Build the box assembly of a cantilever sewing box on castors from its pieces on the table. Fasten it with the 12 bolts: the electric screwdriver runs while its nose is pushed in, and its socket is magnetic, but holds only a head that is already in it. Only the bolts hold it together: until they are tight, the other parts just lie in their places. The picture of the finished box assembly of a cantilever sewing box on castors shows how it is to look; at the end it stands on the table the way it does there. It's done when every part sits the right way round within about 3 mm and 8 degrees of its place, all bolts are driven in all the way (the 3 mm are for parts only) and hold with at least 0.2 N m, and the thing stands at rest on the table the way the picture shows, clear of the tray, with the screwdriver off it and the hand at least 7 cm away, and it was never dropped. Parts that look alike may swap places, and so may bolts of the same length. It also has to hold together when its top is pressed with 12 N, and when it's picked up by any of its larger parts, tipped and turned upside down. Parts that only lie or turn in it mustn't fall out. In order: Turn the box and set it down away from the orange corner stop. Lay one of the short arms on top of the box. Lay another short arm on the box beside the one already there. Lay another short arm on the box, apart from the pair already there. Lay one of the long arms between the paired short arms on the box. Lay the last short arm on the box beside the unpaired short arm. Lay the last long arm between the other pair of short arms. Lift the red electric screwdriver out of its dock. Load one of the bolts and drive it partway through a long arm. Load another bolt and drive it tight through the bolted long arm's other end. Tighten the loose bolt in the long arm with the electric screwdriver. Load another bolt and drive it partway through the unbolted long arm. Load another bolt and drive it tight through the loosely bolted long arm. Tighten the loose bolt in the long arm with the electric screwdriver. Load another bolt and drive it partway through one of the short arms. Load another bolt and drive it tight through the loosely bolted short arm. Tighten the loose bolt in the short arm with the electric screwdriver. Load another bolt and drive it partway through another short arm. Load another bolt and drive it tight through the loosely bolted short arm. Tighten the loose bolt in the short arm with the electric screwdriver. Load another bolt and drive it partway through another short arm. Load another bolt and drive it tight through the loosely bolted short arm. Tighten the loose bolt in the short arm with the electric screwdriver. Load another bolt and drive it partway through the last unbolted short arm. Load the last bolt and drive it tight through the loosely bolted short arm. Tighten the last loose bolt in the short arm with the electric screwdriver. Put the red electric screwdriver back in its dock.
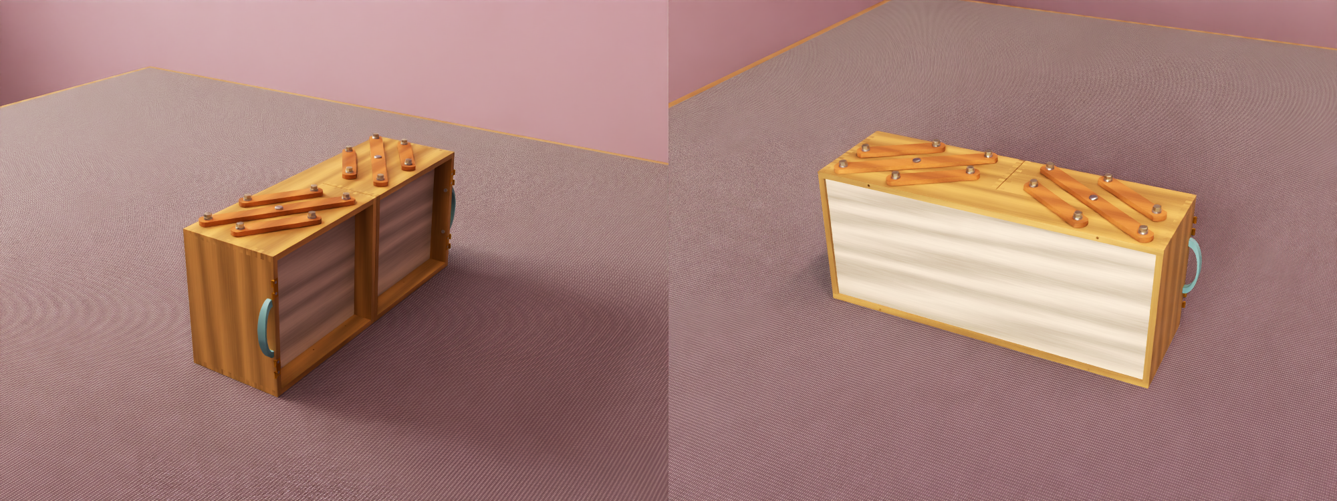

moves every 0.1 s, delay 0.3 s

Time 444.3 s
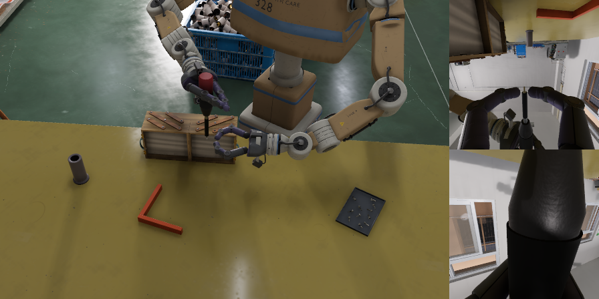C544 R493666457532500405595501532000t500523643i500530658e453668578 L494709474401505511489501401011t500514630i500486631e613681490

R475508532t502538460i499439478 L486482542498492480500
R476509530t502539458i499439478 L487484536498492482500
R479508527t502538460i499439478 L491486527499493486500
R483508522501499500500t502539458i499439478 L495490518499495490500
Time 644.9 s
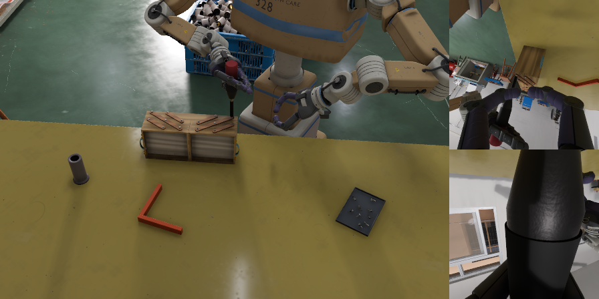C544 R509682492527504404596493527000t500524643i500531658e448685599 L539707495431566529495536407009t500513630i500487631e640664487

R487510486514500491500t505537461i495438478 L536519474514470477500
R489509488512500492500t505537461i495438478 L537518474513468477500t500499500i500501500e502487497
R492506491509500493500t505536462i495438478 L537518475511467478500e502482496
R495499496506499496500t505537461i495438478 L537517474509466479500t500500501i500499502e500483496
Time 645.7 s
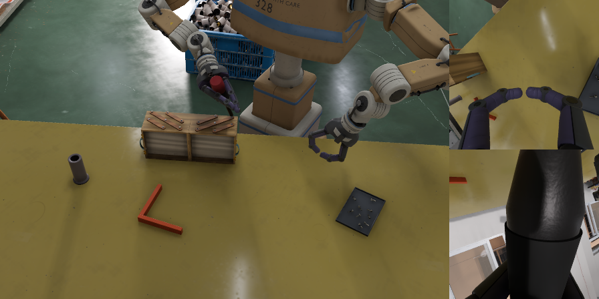C544 R501689481531527409591465521000t500524643i500531658e445675591 L571724473462591515585541466005t500511630i500490630e645654486

R496481486494500504500t505536462i495438478 L535518475501463484500
R495481480492499506500t505537461i495438478 L536519475499463485500
R493480476491499507500t505536462i495438478 L535519475497463485500
R494480476490500507500t505537461i495438478 L532519477496464487500
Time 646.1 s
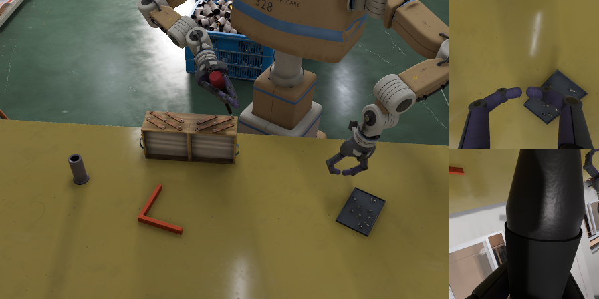C544 R501683479531524408592468522000t500524643i500531658e445672590 L586733462480598506597518517006t500511630i500489631e644650485

R493480477490500507500t505536462i495438478 L528519480495468489500
R493479477490500507500t505537461i495438478 L522518486495476491500
R494480477490501507500t505536462i495438478 L513514492496486494500
R494481478490501507500t505537461i495438478 L506508498498494498500
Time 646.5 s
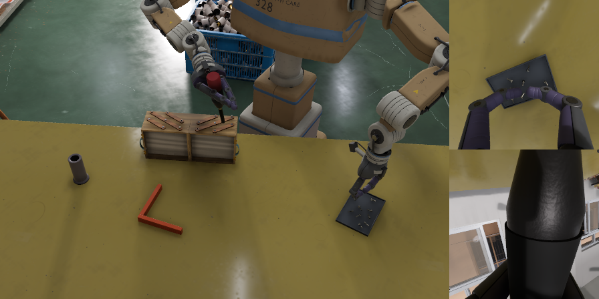C544 R499675468530514406594480527000t500524643i500531658e448670584 L601741451499600498576502564006t500511630i500489631e641652484

R495482481492501507500t505536462i495438478 L502503501
R496486487494501505500t505537461i495438478
R497490493496501503500t505536462i495438478
Rt505537461i495438478
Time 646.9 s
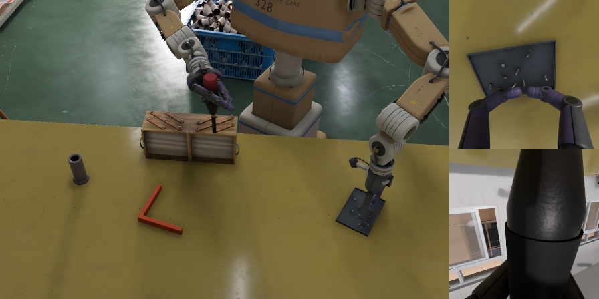C544 R496668457529502404596494529000t500524643i500531658e453667578 L607747447506600495563500577006t500511630i500489631e638655483

Rt505536462i495438478
Rt505537461i495438478
Rt505536462i495438478
Rt505537461i495438478
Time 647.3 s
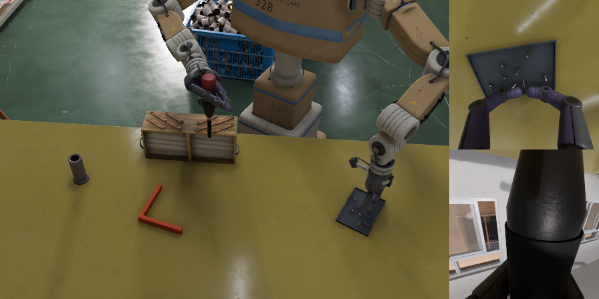C544 R495665454528498404596499528000t500524643i500531658e456666575 L607747448506600495564500577006t500511630i500489631e638656484

Rt505536462i495438478
Rt505537461i495438478
Rt505536463i495438478
Rt505537461i495438478
Rt505536463i495438478
Rt505537461i495438478
Rt505536462i495438478
Rt505537461i495438478
Rt505536462i495438478
Rt505537461i495438478
Rt505536462i495438478
Rt505537461i495438478
Rt505536462i495438478
Rt505537461i495438478
Rt505536462i495438478
Rt505537461i495438478
Rt505536462i495438478
Rt505537461i495438478
Rt505536462i495438478
Rt505537461i495438478
Rt505536462i495438478
Rt505537461i495438478
Rt505536462i495438478
Rt505537461i495438478
Rt505536462i495438478
Rt505537461i495438478
Rt505536462i495438478
Rt505537461i495438478
Rt505536462i495438478
Rt505537461i495438478
Rt505536462i495438478
Rt505537461i495438478
Rt505536462i495438478
Rt505537461i495438478
Rt505536462i495438478
Rt505537461i495438478
Rt505536462i495438478
Rt505537461i495438478
Rt505536462i495438478
Rt505537461i495438478
Rt505536462i495438478
Rt505537461i495438478
Rt505536462i495438478
Rt505537461i495438478
Rt505536462i495438478
Rt505537461i495438478
Rt505536462i495438478
Rt505537461i495438478
Rt505536462i495438478
Rt505537461i495438478
Rt505536462i495438478
Rt505537461i495438478
Rt505536462i495438478
Rt505537461i495438478
Rt505536462i495438478
Rt505537461i495438478
Rt505536462i495438478
Rt505537461i495438478
Rt505536462i495438478
Rt505537461i495438478
Rt505536462i495438478
Rt505537461i495438478
Rt505536462i495438478
Rt505537461i495438478
Rt505536462i495438478
Rt505537461i495438478
Rt505536462i495438478
Rt505537461i495438478
Rt505536462i495438478
Rt505537461i495438478
Rt505536462i495438478
Rt505537461i495438478
Rt505536462i495438478 L499502502500499499500
Rt505537461i495438478 L499505502500498499500
Rt505536462i495438478 L499507502500497500500
Rt505537461i495438478 L499507501499496500500
Rt505536462i495438478 L499507501
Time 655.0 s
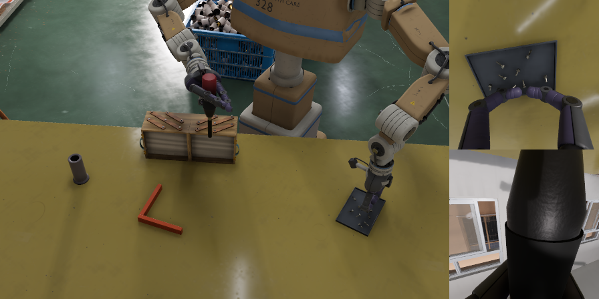C544 R495665454528498404596499528000t500524643i500531658e456666575 L606748448507600495563499578006t500511630i500489631e638656483

Rt505537461i495438478 L499506502
Rt505536462i495438478 L500505502500499500500
Rt505537461i495438478 L500504501
Rt505536462i495438478
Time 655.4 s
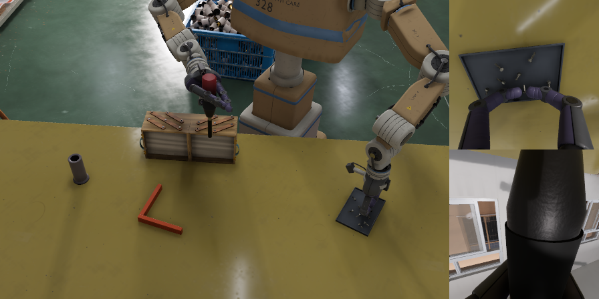C544 R495665454528498404596499528000t500524643i500531658e456666575 L606752448507600495560499580006t500511630i500489631e636658483

Rt505537461i495438478 L500499502t500495500i500505500
Rt505536462i495438478
Rt505537461i495438478 Li500505500
Rt505536462i495438478 Lt500501500i500501500
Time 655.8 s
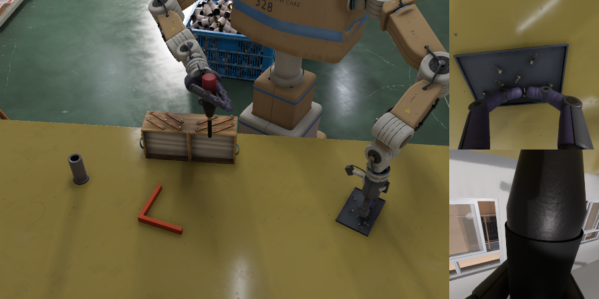C544 R495665454528498404596499528000t500524643i500531658e456666575 L606754448507600495559499581005t500511630i500489631e635659483

Rt505537461i495438478 Lt500500499i500503498
Rt505536462i495438478
Rt505537461i495438478 L500498502t500498499
Rt505536462i495438478 Li500502499
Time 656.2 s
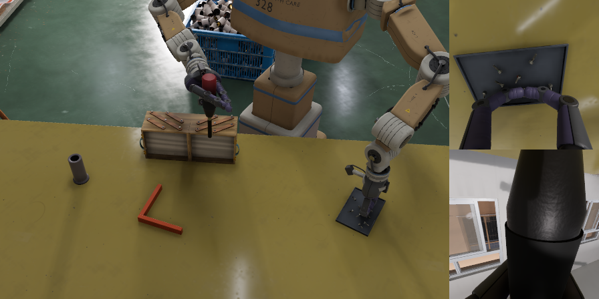C544 R495665454528498404596499528000t500524643i500531658e456666575 L606754448507600495559500581000t500508630i500493631e635659484

Rt505537461i495438478
Rt505536462i495438478
Rt505537460i495438478
Rt505536462i495438478 L500499501
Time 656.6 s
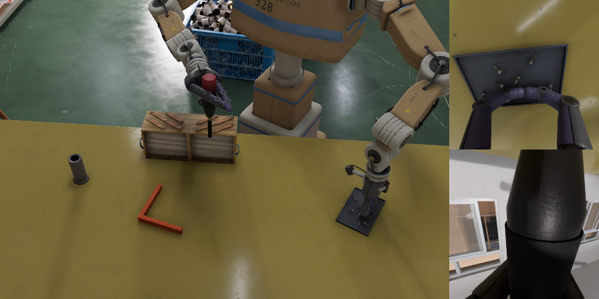C544 R495665454528498404596499528000t500524643i500531658e456666575 L606754448507600495559499581000t500508629i500494630e635659484

Rt505536462i495438478
Rt505536462i495438478
Rt505537461i495438478
Rt505537461i495438478 Le500520506
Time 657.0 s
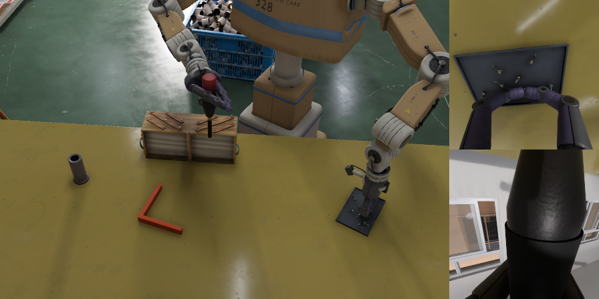C544 R495665454528498404596499528000t500524642i500531658e456666575 L606754448507600495559499581000t500507629i500494630e635659484

Rt505537461i495438478e500495497
Rt505536462i495438478
Rt505537461i495438478
Rt505536462i495438478 L499498502
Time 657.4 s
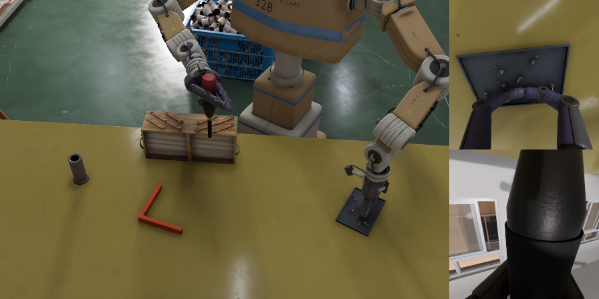C544 R495665454528498404596499528000t500524643i500531658e456666575 L606754448507600495559500581000t500507629i500493630e636662484

Rt505537461i495438478 L500496502
Rt505536462i495438478 L500493502
Rt505537461i495438478 L500487502e501490497
Rt505536462i495438478 L499483502
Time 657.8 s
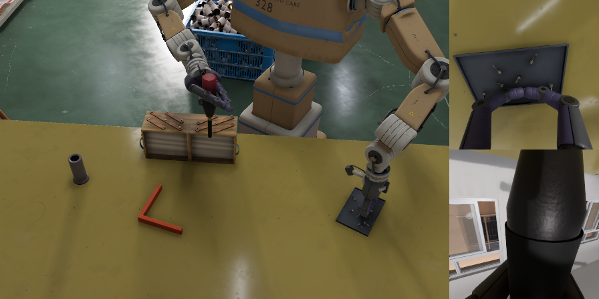C544 R495665454528498404596499528000t500524643i500531658e455665575 L606754448507600495559499581000t500507629i500493630e636664485

Rt505537461i495438478 L500483502e500488497
Rt505536462i495438478 L500487502
Rt505537461i495438478
Rt505536462i495438478 L500497502
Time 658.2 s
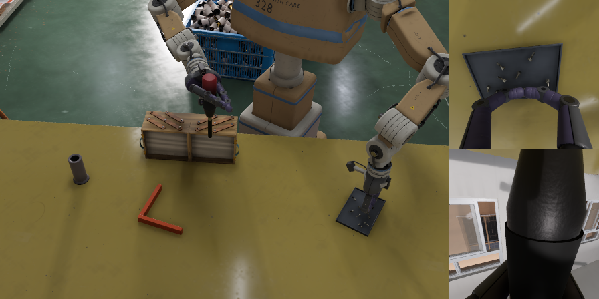C544 R495665454528498404596499528000t500524643i500531658e455666575 L606749448507600495559500581000t500507629i500493630e637661484

Rt505537461i495438478
Rt505536462i495438478
Rt505537461i495438478
Rt505536462i495438478
Rt505537461i495438478
Rt505536462i495438478
Rt505537461i495438478
Rt505536462i495438478
Rt505537461i495438478
Rt505536463i495438478
Rt505537461i495438478
Rt505536463i495438478 L500497501500501500500
Rt505537461i495438478 L499495501
Rt505536462i495438478 L496492502500505500500e496492497
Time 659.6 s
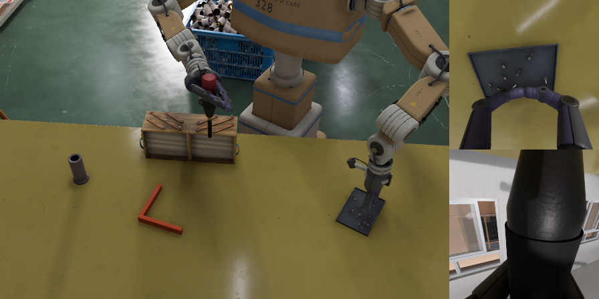C544 R495665454528498404596499528000t500524643i500531658e455665575 L606747448507600495559499581000t500507629i500493630e638659484

Rt505537461i495438478 L492489503500511500500
Rt505536462i495438478 L486487504501519499500e488486494
Rt506537461i495438478 L480488507502527498500e482483492
Rt505536462i495438478 L474487508502534498500e477480491
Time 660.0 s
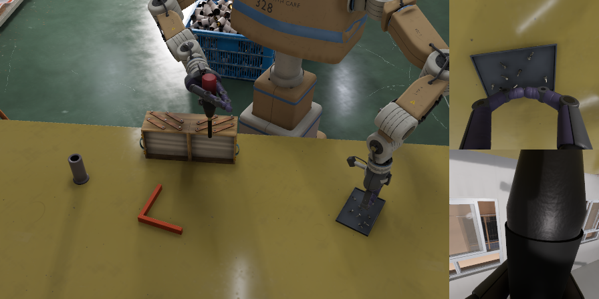C544 R495665454528498404596499528000t500524643i500531658e455666575 L605745448507600495564499577000t500507629i500493630e637657484

Rt506537461i495438478 L472488508503537498500e474481492
Rt505536462i495438478 L470488508503538498500
Rt506537461i495438478 L470489508503539498500
Rt505536462i495438478 L470489508503539498500
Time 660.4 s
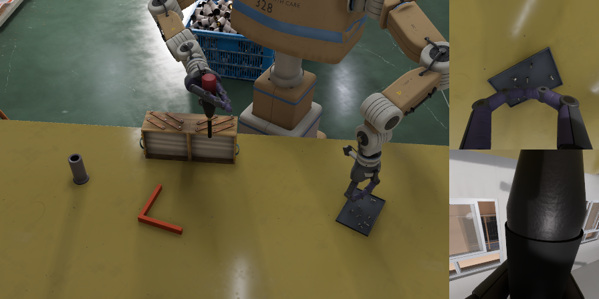C544 R495665454528498404596499528000t500524643i500531658e455666575 L596741450507600495589496546000t500507629i500493630e632650481

Rt506537461i495438478 L471490509503538499500e475491498
Rt505536462i495438478 L471491509502539502500
Rt506537461i495438478 L471490509501540504500
Rt505536462i495438478 L471490509501540508500
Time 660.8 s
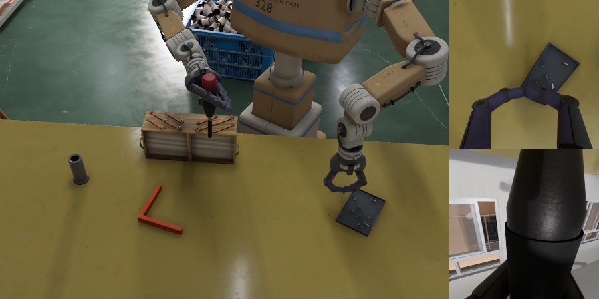C544 R495665454528498404596499528000t500524643i500531658e455666575 L584737452507600495599493491000t500507629i500493630e623646479

Rt506537461i495438478 L473489509500539511500
Rt505536462i495438478 L474489508499538513500
Rt506537461i495438478 L473489508497538515500
Rt505536462i495438478 L471489508495539517500
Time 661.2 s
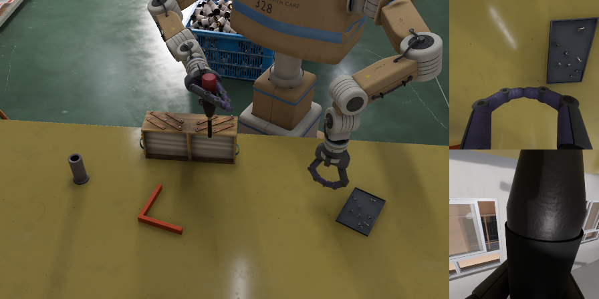C544 R495665454528498404596499528000t500524643i500531658e455666575 L571734455496600496579501438000t500507629i500493630e618642478

Rt506537461i495438478 L473489509493537517500
Rt505536462i495438478 L473489509492534517500
Rt506537461i495438478 L473489509492529518500
Rt505536462i495438478 L473489509494521518500
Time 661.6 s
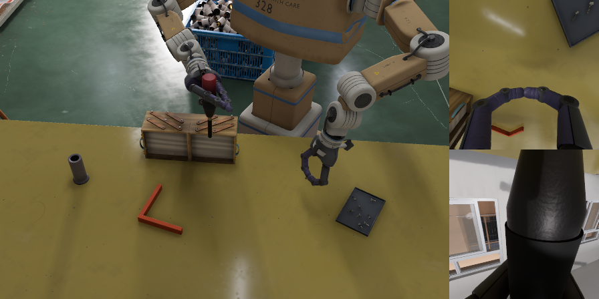C544 R495665454528498404596499528000t500524643i500531658e455666575 L559730457474596499533508406000t500507629i500493630e624642479

Rt506537461i495438478 L473490508496514519500
Rt505536462i495438478 L473491508499508518500
Rt506537461i495438478 L473491507501504518500
Rt505536462i495438478 L473491507502501518500
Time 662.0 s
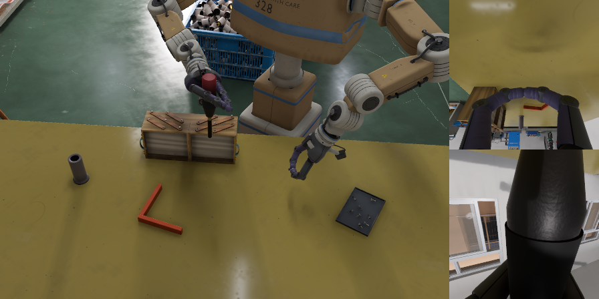C544 R495665454528498404596499528000t500524643i500531658e455666575 L547726460451587503495501400000t500507629i500493630e629644480

Rt506537461i495438478 L472491508502501518500
Rt506536462i495438478 L472491509502500518500e497515502
Rt506537461i495438478 L472491509503500518500
Rt506536462i495438478 L471491508503500518500
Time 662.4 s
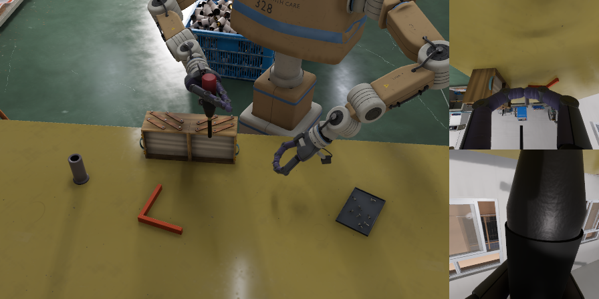C544 R495665454528498404596499528000t500524643i500531658e455666575 L535722463431572507489499401000t500507629i500494630e631649480

Rt506537461i495438478 L472492508503500518500
Rt506536462i495438478 L472491509503500518500
Rt506537461i495438478 L472492509503500518500
Rt506536462i495438478 L471492509503500518500
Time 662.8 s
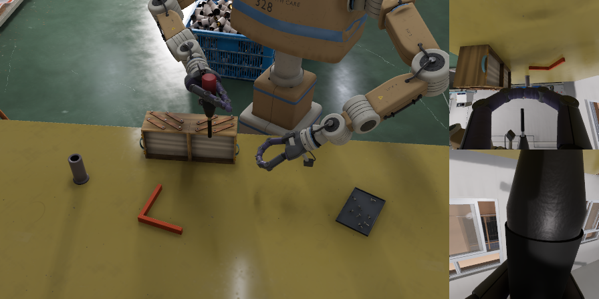C544 R495665454528498404596499528000t500524643i500531658e455665575 L522718466415552510488499401000t500507629i500494630e629656481

Rt506537461i495438478 L472492508503500518500
Rt506536462i495438478 L472492509503500517500
Rt506537461i495438478 L472492509503500517500
Rt506536462i495438478 L473492508502500515500
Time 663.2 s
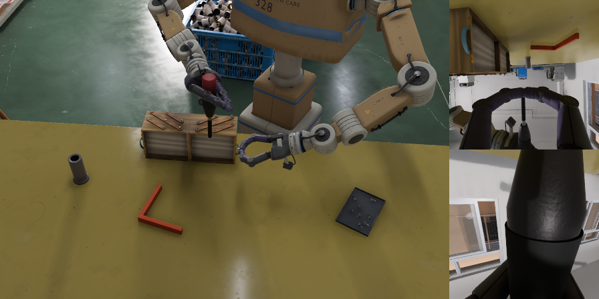C544 R495665454528498404596499528000t500524643i500531658e455665575 L510715469405529512487500401000t500507629i500494630e624666483

Rt506537461i495438478 L476494508501500512500
Rt506536462i495438478 L480495507501500509500
Rt506537461i495438478 L483496506
Rt506536462i495438478 L487497504500499502500
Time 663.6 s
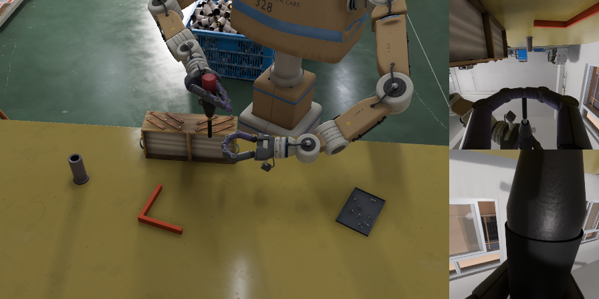C544 R495665454528498404596499528000t500524643i500531658e455665575 L498712471401507514486500401000t500507629i500494630e614677487

Rt506537461i495438478 L491498503
Rt506536462i495438478 L496499502
Rt506537461i495438478 L499498502500500500500
Rt506536462i495438478
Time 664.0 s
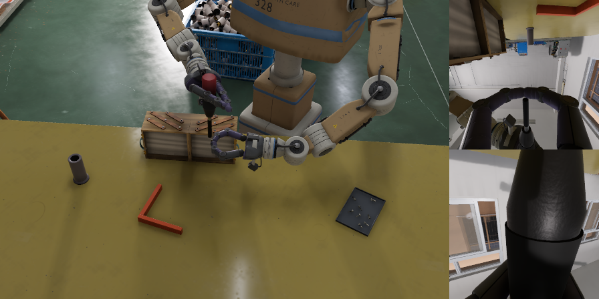C544 R495665454528498404596499528000t500524643i500531658e455665575 L492711472401500514486500401000t500507629i500494630e606681490

Rt506537461i495438478
Rt506536462i495438478
Rt506537461i495438478
Rt506536462i495438478
Rt506537461i495438478
Rt506536462i495438478
Rt506537461i495438478
Rt506536462i495438478
Rt506537461i495438478
Rt506536462i495438478
Rt506537461i495438478
Rt506536462i495438478
Rt506537461i495438478
Rt506536462i495438478
Rt506537461i495438478
Rt506536462i495438478
Rt506537461i495438478
Rt506536462i495438478
Rt506537461i495438478
Rt506536462i495438478
Rt506537461i495438478
Rt506536462i495438478
Rt506537461i495438478
Rt506536462i495438478
Rt506537461i495438478
Rt506536462i495438478
Rt506537461i495438478
Rt506536462i495438478
Rt506537461i495438478
Rt506536462i495438478
Rt506537461i495438478
Rt506536462i495438478
Rt506537461i495438478
Rt506536462i495438478
Rt506537461i495438478
Rt506536462i495438478
Rt506537461i495438478
Rt506536462i495438478
Rt506537461i495438478
Rt506536462i495438478
Rt506537461i495438478
R502498501501497500500t506536462i495438478
R504499502501494500500t506537461i495438478
R505500503501490500500t506536462i495438478
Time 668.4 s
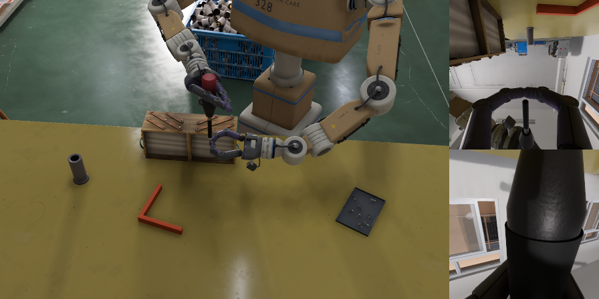C544 R495665454528498404596499528000t500524643i500531658e455665575 L491711472401500514486500401000t500507629i500494630e605681491

R506501504501487500500t506537461i495438478
R507501505500486500500t506536462i495438478
R507502505500487500500t506537461i495438478
R505501504501490501500t506536462i495438478
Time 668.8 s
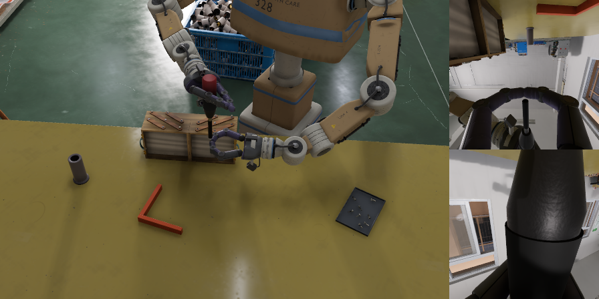C544 R497665454538498407593499538000t500524643i500531658e455664575 L491711472401500514486500401000t500507629i500494630e605681491

R504499504501492501500t506537460i495438478
R503498503501495500500t506536462i495438478
Rt506536462i495438478
Rt506536462i495438478
